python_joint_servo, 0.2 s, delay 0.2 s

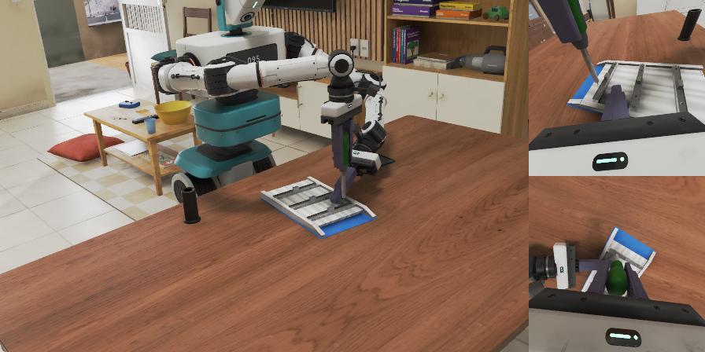R joints 97 9 -91 57 -85 94 -144, 572 -59 157, 1 0 -100, 21 -98 0, 35. L joints 58 33 -80 84 116 -30 120, 528 -48 29, 19 -86 -47, -98 -21 -1, 0. Torso joints 288. Base. Camera 1553 -1097 722, -73 57 -39, 64 77 -7
right.servo_j([1.696, 0.153, -1.580, 0.995, -1.478, 1.641, -2.508])
right.gripper.move(0.035)
left.servo_j([1.017, 0.577, -1.401, 1.474, 2.018, -0.525, 2.089])
left.gripper.move(0.000)
torso.move(0.288)
base.move(0.000, 0.000, 0.000)

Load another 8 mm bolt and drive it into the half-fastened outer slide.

right.servo_j([1.678, 0.160, -1.587, 1.012, -1.487, 1.621, -2.499])
right.gripper.move(0.000)
left.servo_j([1.018, 0.575, -1.407, 1.469, 2.014, -0.526, 2.093])
